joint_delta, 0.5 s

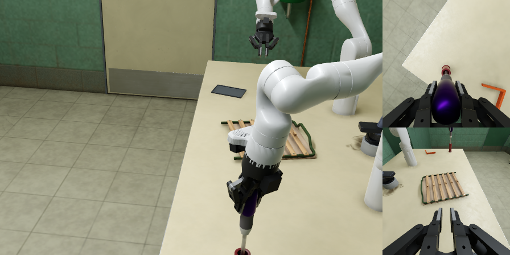R joints -65 43 -48 99 -22 73 121, 437 -338 249, 0 83 -56, 100 0 0, 15. L joints -68 51 -55 53 28 89 80, 494 721 260, 13 -17 -98, -80 -60 0, 36. Camera 543 1535 884, 9 -87 -48, -99 -12 3

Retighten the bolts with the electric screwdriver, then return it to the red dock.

L512447474469481573473464
